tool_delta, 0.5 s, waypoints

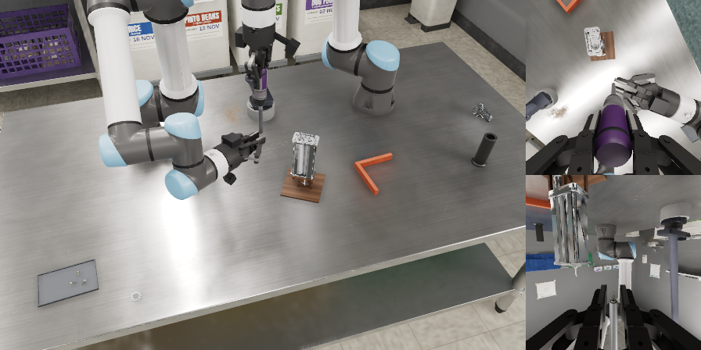R -24 825 934, 62 17 76, -77 0 63, 17. L -10 637 953, 1 100 0, -35 0 -94, 32. Camera 1043, 0 72 70, 100 1 0

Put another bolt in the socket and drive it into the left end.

R501499496500500500495 L500500496500500500469
